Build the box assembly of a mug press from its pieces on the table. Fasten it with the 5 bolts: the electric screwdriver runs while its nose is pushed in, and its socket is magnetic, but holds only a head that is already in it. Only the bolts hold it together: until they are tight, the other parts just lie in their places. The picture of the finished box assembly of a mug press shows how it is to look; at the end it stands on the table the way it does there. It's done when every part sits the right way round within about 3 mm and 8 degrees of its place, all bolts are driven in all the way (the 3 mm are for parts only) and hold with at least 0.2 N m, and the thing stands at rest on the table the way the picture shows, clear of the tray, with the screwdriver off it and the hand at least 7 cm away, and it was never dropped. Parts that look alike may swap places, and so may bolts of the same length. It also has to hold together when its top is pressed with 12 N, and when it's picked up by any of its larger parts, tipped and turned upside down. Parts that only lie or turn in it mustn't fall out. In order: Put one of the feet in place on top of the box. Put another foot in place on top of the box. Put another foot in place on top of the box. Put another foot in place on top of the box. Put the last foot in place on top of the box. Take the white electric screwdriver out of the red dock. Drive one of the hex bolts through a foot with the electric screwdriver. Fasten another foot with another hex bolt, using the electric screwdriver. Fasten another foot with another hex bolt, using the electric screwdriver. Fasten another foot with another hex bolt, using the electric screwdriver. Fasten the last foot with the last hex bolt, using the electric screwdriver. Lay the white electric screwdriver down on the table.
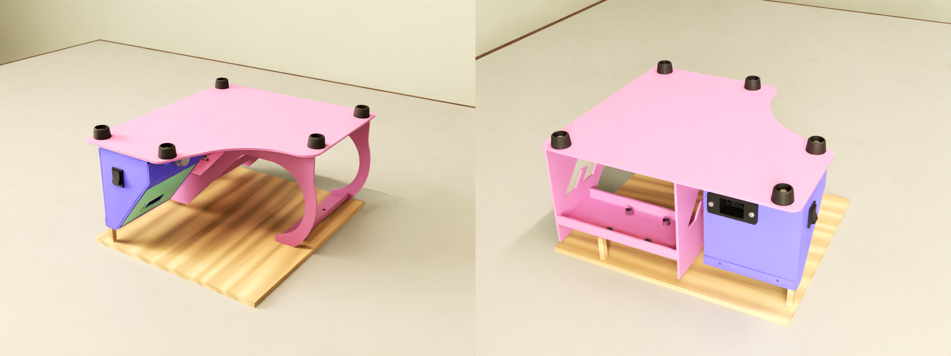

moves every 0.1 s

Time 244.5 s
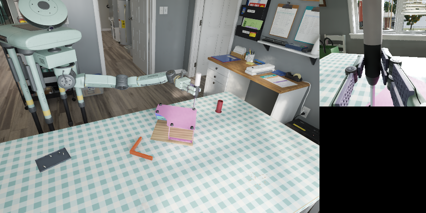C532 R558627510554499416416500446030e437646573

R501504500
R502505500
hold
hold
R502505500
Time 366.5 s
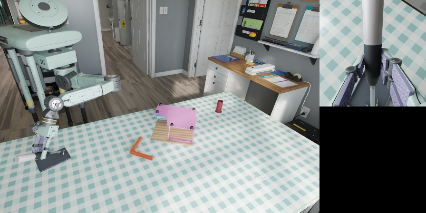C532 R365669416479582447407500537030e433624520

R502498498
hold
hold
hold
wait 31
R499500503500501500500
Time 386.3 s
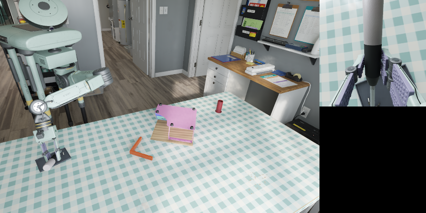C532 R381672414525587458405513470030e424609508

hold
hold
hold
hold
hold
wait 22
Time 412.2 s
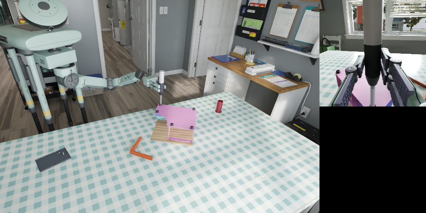C532 R506629522555496416416500445030e404671617

hold
hold
R501505499
hold
R500505499
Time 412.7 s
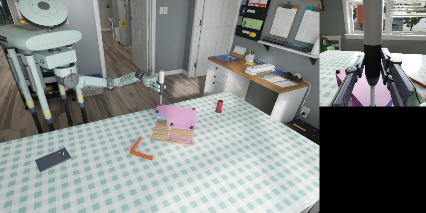C532 R506629522555496416416500445030e404671617

hold
hold
R501505499
hold
hold
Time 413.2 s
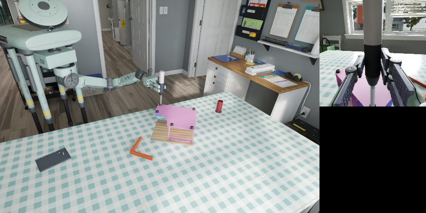C532 R506630522555496416416500445030e404671617

R500505499
hold
hold
R501505499
hold
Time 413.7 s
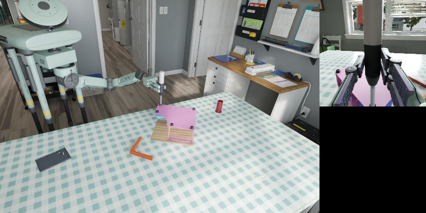C532 R506630522555496416416500445030e404671617

hold
R500505499
hold
R500506499
hold
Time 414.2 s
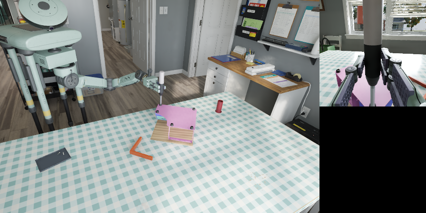C532 R506630522555496416416500445030e403672617

hold
R501505499
hold
hold
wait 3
Re501510493
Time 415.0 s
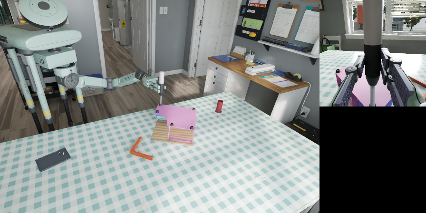C532 R506630522555496416416500445030e404672617

hold
hold
hold
hold
R501501499
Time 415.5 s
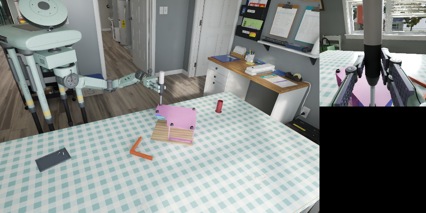C532 R506630522555496416416500445030e404674615

R501497499
R500495500
R500493500
R499485501
R498478501
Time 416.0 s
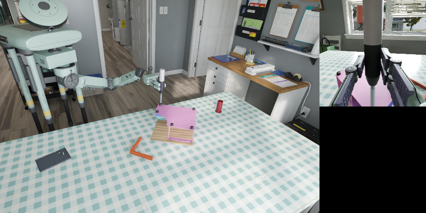C532 R506625522554497416416500446030e405670616

R500481500
R501483500
R501490500
R500496500
hold
hold
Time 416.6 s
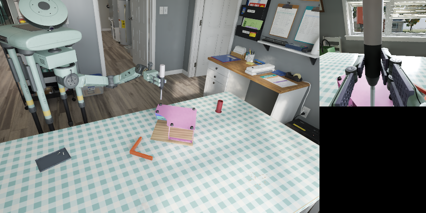C532 R506620522554497416416500446030e407666617

hold
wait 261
R497500498501500500500
R493501493502500500500
R486502485505501501500
R479503476508502501500
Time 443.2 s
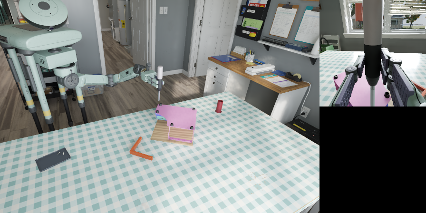C532 R502621518554502416416502446030e407663618

R472504467511503502500
R467506461513504502500
R463508457514505502500
R461508456514506502500
R459508455513507503500
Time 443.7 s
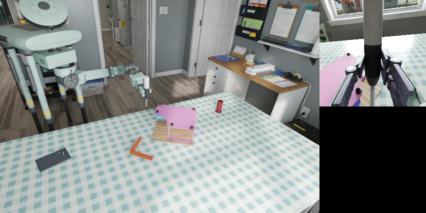C532 R482625497546525415411512455030e410645621

R459509457513507503500
R459510458513507502500
R459511461513508502500
R458511463512509502500
R459510464512509502500
